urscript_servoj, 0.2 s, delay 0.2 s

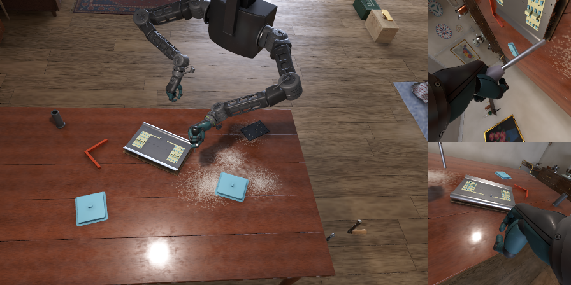R joints 62 55 -93 132 22 -69 102, 428 -107 94, 3 28 -96, 99 -13 0, 3, tips 17 34 106, 18 60 108, 7 43 74, -10 40 66. L joints 92 43 -117 98 -15 -49 27, 717 218 229, 86 51 -11, -50 86 10, 0, tips 36 -63 103, 20 -35 71, 5 -34 71, -9 -31 65. Torso joints 403. Base. Camera 1433 679 1419, -53 -27 -80, -55 83 8
servoj([1.0902, 0.9631, -1.6163, 2.3091, 0.3893, -1.2084, 1.7841]) # right
rq_move(248) # right
set_thumb([0.017, 0.034, 0.106]) # right
set_index([0.018, 0.060, 0.108]) # right
set_middle([0.007, 0.043, 0.074]) # right
set_ring([-0.010, 0.040, 0.066]) # right
servoj([1.6032, 0.7549, -2.0507, 1.7104, -0.2609, -0.8536, 0.4672]) # left
rq_move(255) # left
set_thumb([0.036, -0.063, 0.103]) # left
set_index([0.020, -0.035, 0.071]) # left
set_middle([0.005, -0.034, 0.071]) # left
set_ring([-0.009, -0.031, 0.065]) # left
set_torso([0.403])
set_base([0.000, 0.000, 0.0000])

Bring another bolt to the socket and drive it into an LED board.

servoj([1.0904, 0.9601, -1.6162, 2.3075, 0.3897, -1.2101, 1.7844]) # right
set_thumb([0.017, 0.034, 0.107]) # right
set_ring([-0.010, 0.041, 0.065]) # right
servoj([1.6058, 0.7587, -2.0502, 1.7122, -0.2573, -0.8466, 0.4672]) # left
set_thumb([0.035, -0.064, 0.102]) # left
set_index([0.021, -0.045, 0.057]) # left
set_middle([0.005, -0.047, 0.059]) # left
set_ring([-0.011, -0.043, 0.051]) # left
set_base([0.000, 0.000, -0.1023])
